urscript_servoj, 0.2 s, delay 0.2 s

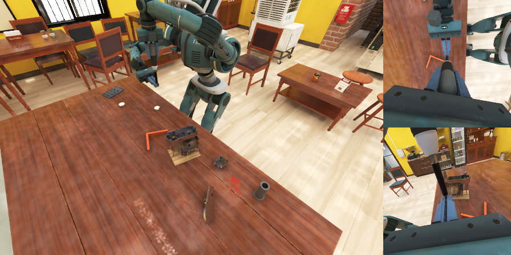R joints 60 51 -72 120 -57 31 -54, 379 6 265, 0 97 -26, 100 0 0, 3. L joints 125 17 -89 92 -56 100 -30, 377 17 430, 1 0 -100, -95 30 -1, 30. Torso joints 387. Base. Camera 806 777 766, -48 -53 -70, -74 67 1
servoj([1.0505, 0.8943, -1.2550, 2.0934, -0.9925, 0.5409, -0.9467]) # right
rq_move(248) # right
servoj([2.1874, 0.2972, -1.5575, 1.6015, -0.9813, 1.7371, -0.5241]) # left
rq_move(185) # left
set_torso([0.387])
set_base([0.000, 0.000, 0.0000])

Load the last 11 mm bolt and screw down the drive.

servoj([1.0332, 0.8984, -1.2409, 2.0953, -0.9768, 0.5410, -0.9695]) # right
rq_move(255) # right
servoj([2.0845, 0.2905, -1.4330, 1.5994, -1.0592, 1.8161, -1.1324]) # left
rq_move(255) # left
